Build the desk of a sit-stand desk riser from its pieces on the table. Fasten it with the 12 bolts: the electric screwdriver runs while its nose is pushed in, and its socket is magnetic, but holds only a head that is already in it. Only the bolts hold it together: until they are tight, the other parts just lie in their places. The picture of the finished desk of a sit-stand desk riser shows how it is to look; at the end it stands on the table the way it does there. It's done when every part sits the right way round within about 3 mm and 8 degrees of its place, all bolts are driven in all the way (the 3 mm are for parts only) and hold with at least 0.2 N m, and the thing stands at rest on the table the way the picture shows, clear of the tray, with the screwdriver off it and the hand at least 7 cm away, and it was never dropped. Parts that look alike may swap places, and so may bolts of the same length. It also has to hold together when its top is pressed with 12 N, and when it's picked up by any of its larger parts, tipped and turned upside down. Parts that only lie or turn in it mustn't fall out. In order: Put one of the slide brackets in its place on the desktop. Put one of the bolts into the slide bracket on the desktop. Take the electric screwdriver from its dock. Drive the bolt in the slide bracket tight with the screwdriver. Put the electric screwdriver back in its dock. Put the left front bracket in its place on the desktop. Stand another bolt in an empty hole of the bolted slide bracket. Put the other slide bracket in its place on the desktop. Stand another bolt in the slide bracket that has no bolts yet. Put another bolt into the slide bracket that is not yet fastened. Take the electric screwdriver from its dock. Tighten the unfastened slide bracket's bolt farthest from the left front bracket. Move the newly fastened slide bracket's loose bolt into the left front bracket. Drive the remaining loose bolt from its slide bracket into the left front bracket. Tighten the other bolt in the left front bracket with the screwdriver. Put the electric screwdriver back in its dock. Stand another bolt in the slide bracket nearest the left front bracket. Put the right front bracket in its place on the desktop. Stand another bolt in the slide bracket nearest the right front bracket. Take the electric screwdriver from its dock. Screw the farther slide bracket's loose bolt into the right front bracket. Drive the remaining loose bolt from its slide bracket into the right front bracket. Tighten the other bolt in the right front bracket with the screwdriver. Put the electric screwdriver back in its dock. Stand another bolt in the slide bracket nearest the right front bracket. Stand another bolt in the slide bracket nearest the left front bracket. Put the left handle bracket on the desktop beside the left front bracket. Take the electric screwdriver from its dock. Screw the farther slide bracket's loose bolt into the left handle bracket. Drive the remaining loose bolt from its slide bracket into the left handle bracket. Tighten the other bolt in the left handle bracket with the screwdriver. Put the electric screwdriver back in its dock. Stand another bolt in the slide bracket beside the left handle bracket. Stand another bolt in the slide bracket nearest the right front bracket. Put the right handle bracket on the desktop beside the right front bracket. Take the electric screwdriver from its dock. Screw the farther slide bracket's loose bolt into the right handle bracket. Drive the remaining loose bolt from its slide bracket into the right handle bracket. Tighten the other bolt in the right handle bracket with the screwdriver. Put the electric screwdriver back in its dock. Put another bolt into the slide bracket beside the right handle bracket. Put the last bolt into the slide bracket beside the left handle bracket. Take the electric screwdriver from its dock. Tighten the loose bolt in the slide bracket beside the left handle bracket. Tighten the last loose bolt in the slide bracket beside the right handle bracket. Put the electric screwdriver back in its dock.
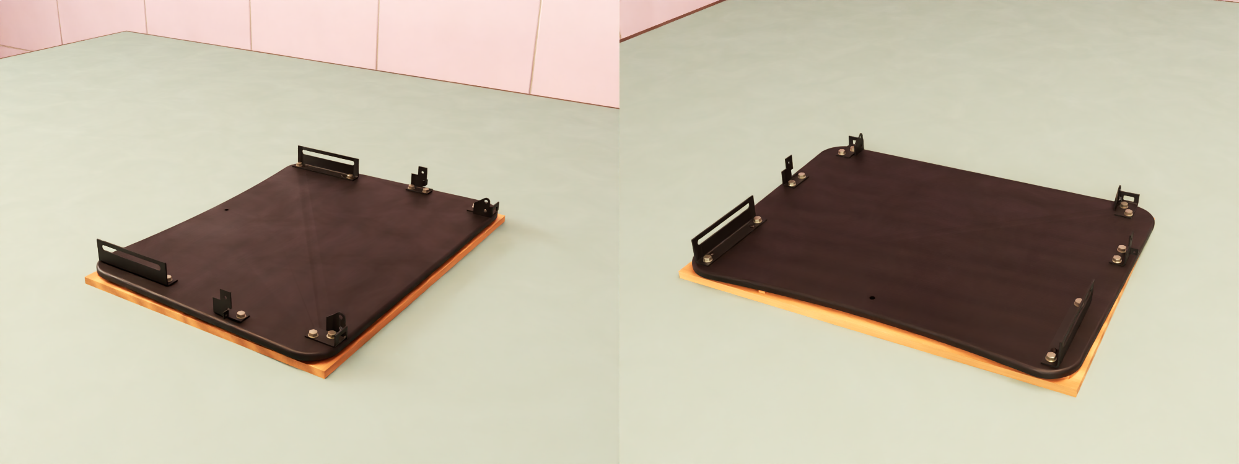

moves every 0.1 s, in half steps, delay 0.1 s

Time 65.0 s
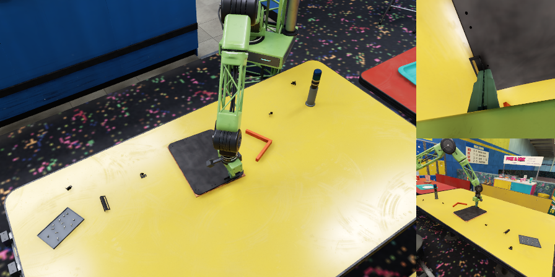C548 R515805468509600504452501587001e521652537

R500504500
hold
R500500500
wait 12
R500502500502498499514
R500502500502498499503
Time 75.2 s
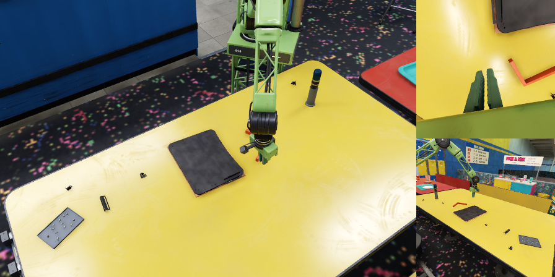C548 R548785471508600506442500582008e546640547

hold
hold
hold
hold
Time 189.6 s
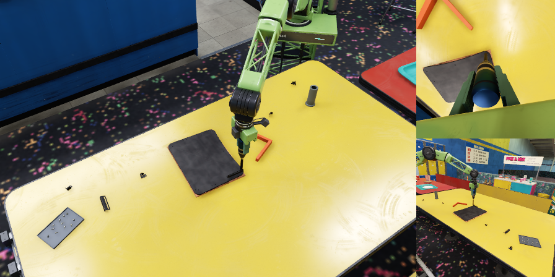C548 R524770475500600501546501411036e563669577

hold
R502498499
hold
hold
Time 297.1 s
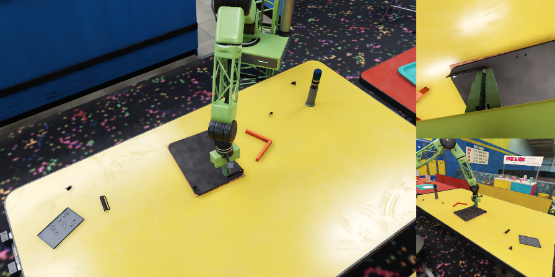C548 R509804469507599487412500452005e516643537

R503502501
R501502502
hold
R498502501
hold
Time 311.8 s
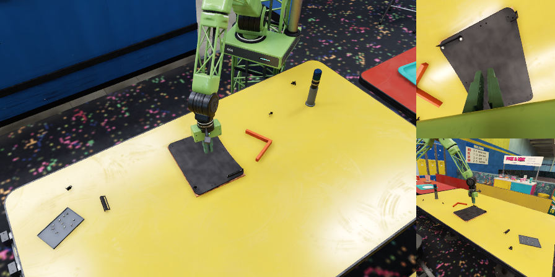C548 R488783485505599485406500467010e509630562

hold
hold
hold
hold
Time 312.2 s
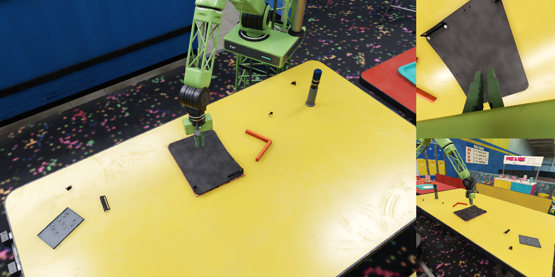C548 R482783492505599485404500471010e506630567

hold
hold
hold
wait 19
R494500496501502502505
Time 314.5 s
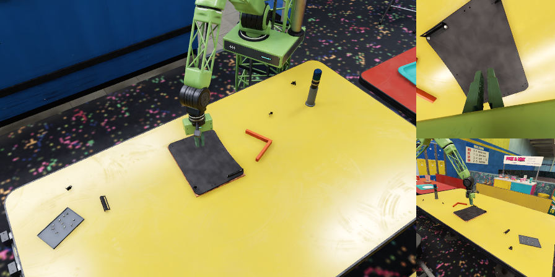C548 R482783491504599485404500471010e506630567

R480502490500508504500
R461504479499516507512
R442506468499524512500
R430508460500530513515
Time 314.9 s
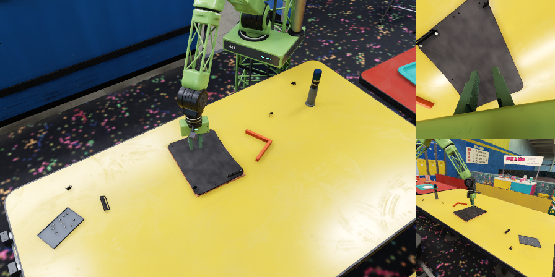C548 R476784488499599485402496480027e505631566

R424508457496534515500
R420506458494534516516
R422508458493534517500
R421508456491534518515
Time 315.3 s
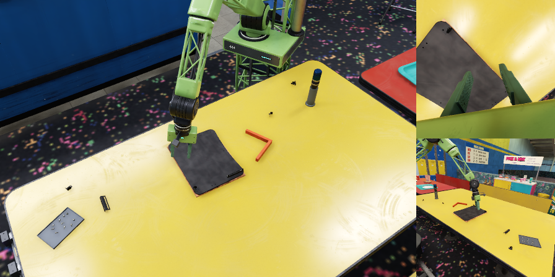C548 R460785479485598485401485504056e501638562

R421506456489534519500
R420504458486532518515
R420506458484532517500
R422506458481532516514
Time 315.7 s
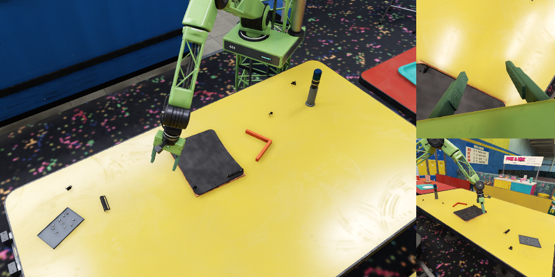C548 R443787470469593482408475530083e497646557

R426508456481530516500
R426506458479528517509
R425504458476528516500
R424504461476528514500
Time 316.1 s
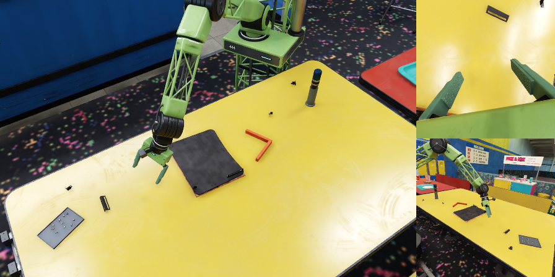C548 R427788461454586478420471553104e492655553

R424504461475526512500
R426506458472524511500
R426504458470524512500
R426506460469522510500
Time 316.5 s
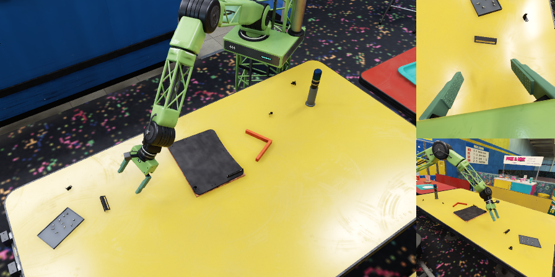C548 R411789452443577473435477572104e486665549

R424504461468520511500
R429502463469518508500
R442502463472514507500
R455500471477512507500
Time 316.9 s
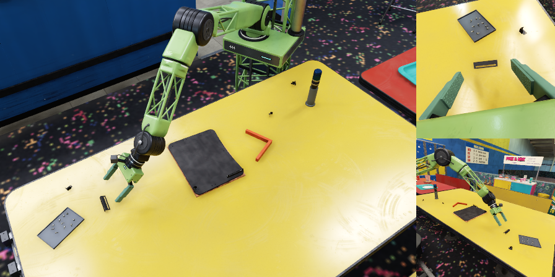C548 R395790444434567466448491585104e480676547

R468500480482508504500
R481500489490504503500
hold
hold
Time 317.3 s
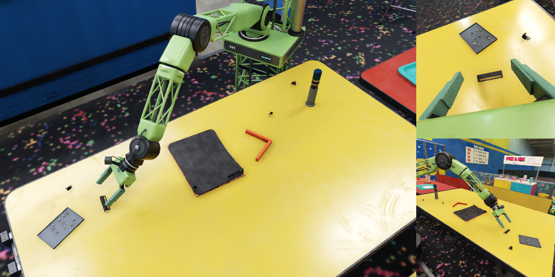C548 R389790440430561463452499588104e477682546

hold
hold
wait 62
R498504501
R497514499
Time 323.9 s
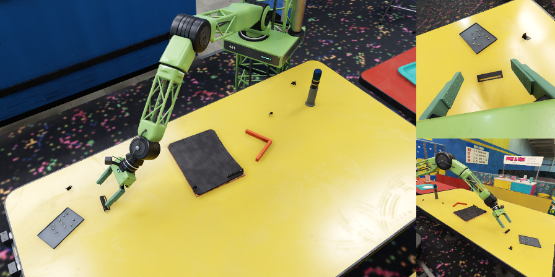C548 R389790440430561463452499588104e477682545

R497524499500502500500
R499532498
R499530498500504500500
R497526499
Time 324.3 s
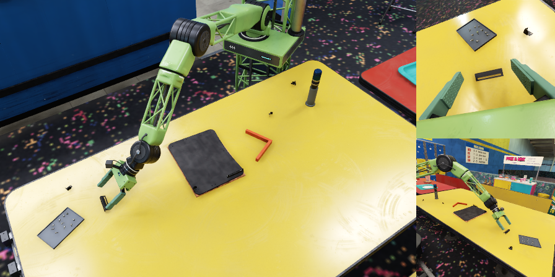C548 R389796440430561463453499588104e477686544

R498518501
hold
R500502500
hold
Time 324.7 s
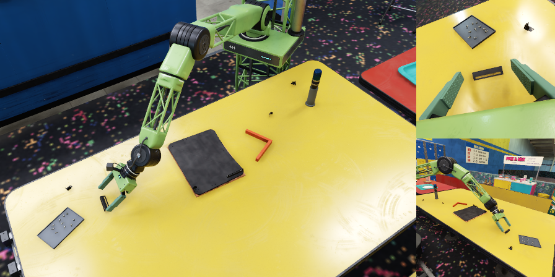C548 R389799440429561464454499589104e476689543

hold
hold
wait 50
R500502500500500500487
R496508497
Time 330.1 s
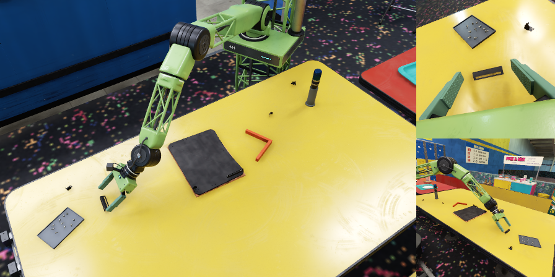C548 R389799440429561464454499589104e476689543

R491516495500500500481
R488522494
R488520494498498501500
R490516494
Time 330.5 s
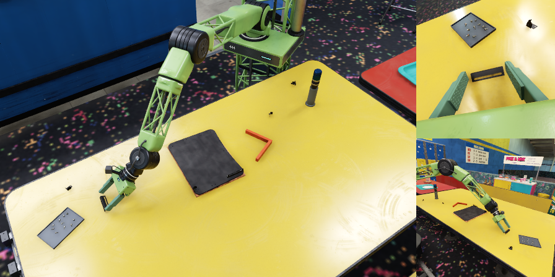C548 R387802439429561464454499589079e475693542

R491512495
R494506496
hold
hold
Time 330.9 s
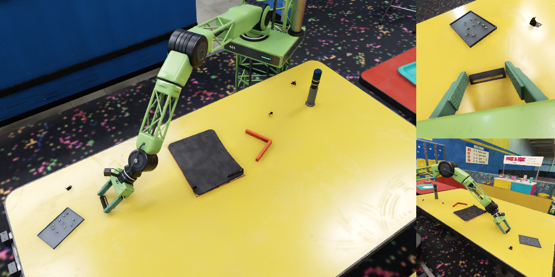C548 R385805439429560463454499589079e474696542

R502500499500500500460
R502500499500500500460
R500500500500500500460
R500500500500500500490
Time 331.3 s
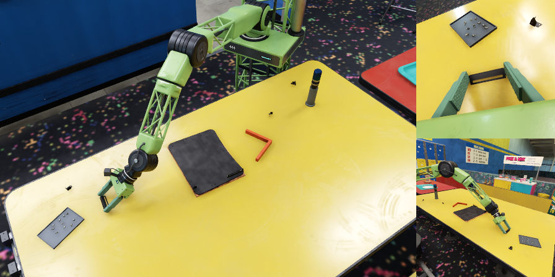C548 R385805438429560463454500589073e474696542

R500500500500500500490
R500500500500500500490
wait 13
R501496502
R502484504502502499500
R505472511503504496500
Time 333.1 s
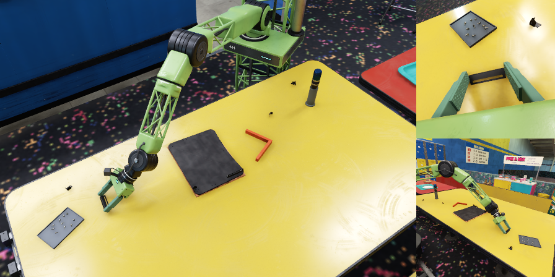C548 R385804439429561464454499589073e474696542

R521460530505512493500
R536456547508520489500
R545454556512526483500
R545464563515528480500
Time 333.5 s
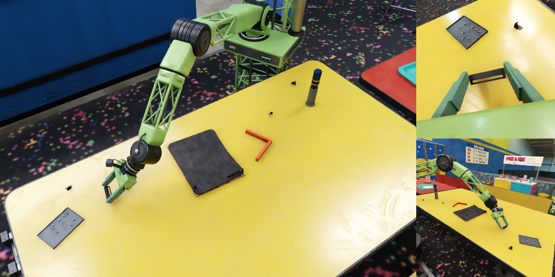C548 R391795446430566473463498593073e477686544

R547470562516526477500
R547476557514524473500
R548480555512524470500
R546482555512522470500
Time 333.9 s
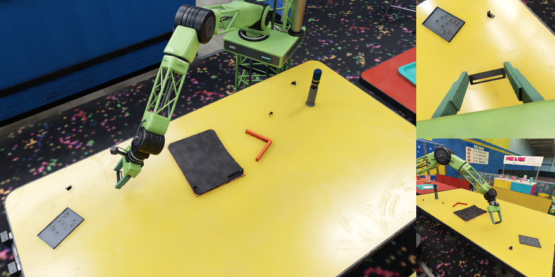C548 R401789458439579493480494598073e482674547

R544488554511518468500
R542490551510516466500
R541492549510516464500
R540494547507514463500
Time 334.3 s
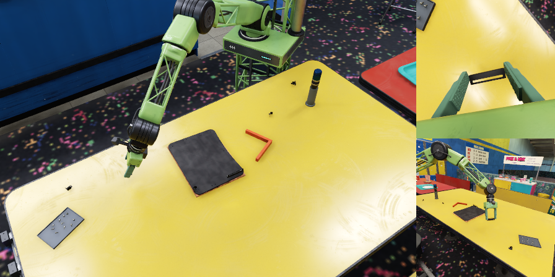C548 R411786469459591506491490599073e482666551

R539496545504512463500
R539498544504512463500
R538500542504512463500
R537502540502510462500
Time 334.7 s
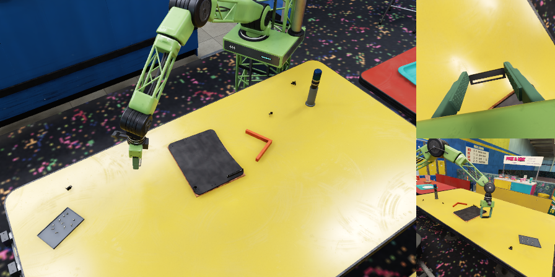C548 R419785479485598511498488599073e478662556

R536502538500508462500
R535506536500508462500
R533506537499510461500
R532506534497508461500
